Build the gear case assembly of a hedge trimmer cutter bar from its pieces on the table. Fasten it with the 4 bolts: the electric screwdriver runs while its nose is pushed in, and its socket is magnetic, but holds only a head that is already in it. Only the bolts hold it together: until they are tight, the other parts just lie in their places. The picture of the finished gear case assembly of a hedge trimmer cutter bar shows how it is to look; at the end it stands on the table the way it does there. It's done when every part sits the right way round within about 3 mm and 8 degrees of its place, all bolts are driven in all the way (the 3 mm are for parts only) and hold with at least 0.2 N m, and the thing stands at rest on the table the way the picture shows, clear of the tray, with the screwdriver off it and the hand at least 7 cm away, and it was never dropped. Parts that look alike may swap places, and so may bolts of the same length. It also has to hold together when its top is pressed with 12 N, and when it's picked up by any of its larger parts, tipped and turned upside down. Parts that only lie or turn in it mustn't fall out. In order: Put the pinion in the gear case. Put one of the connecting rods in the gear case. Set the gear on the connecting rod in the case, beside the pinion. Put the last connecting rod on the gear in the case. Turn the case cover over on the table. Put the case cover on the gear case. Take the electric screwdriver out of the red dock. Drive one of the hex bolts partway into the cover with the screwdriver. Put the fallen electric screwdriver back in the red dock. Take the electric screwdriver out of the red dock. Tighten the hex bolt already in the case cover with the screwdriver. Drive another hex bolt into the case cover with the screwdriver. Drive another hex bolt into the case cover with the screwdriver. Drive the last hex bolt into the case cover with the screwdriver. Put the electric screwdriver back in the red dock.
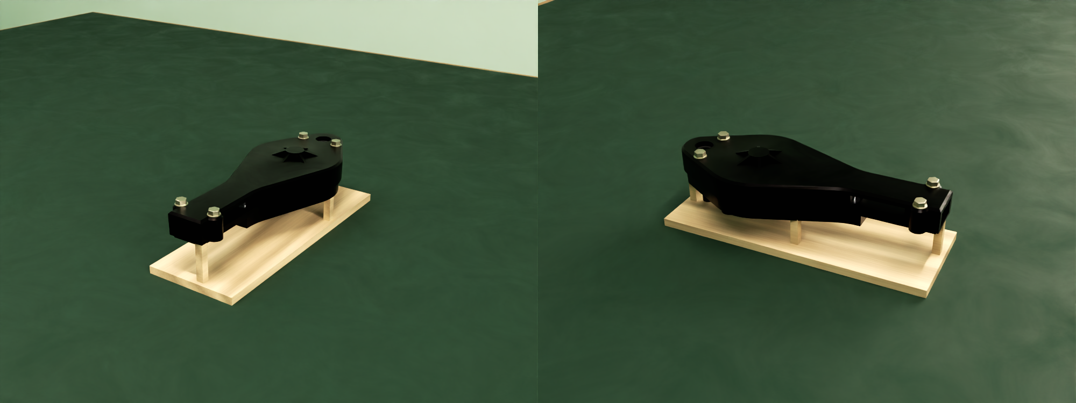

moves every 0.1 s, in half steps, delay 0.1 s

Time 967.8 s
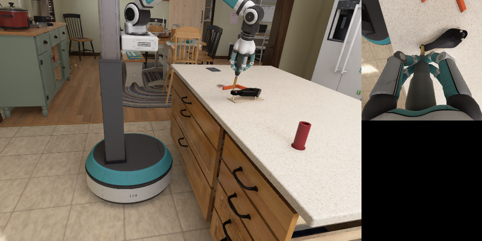C524 R576561551496596527564523427024t500480646i520494646m512516645r489516646l482494645e500458584

R498494502496500498500t496529480
R497496514488500499500t496529480
R495494524482500499500t496528480
R495492526480500497500t496528480
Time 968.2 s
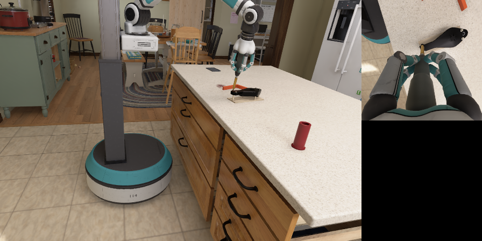C524 R576561553497597522564519426024t500480646i520494646m512516645r489516646l482494645e498455587

R495492526480500497500t496529480
R496492528480500499500t496528481
R495492526480500499500t496528481
R497492524484500497500t496528481
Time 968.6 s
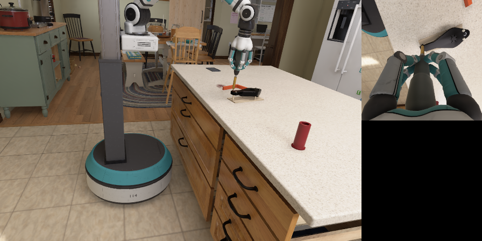C524 R575560558498600507565507424024t500480646i520494646m512516645r489516646l482494645e496448594

R497492516488500499500t496528480
Rt496528480
R498496502t496528481
Rt496528481
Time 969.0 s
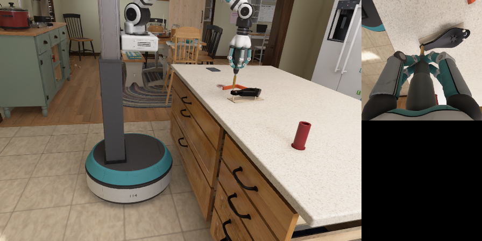C524 R575559560498600500565501424024t500480646i520494646m512516645r489516646l482494645e495447597

Rt496528481
Rt496528480
Rt496528480
Rt496528481r519472476
Rt496528481
Rt496528481
Rt496528481l540509465
Rt496528481m479467469
Rt496528481
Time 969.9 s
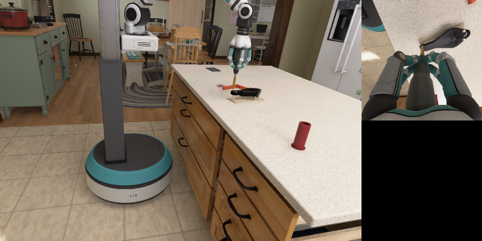C524 R575560560498600500565501424024t500480646i520494646m512516645r489516646l482494645e495447597

Rt496528481l540510465
Rt496528481
Rt496528481
Rt496528481
Rt496528481
Rt496528481
Rt496528481
Rt496528480
Rt496528480
Rt496528480
Rt496529480m479468469
Rt496529480
Rt496529480
Rt496528480
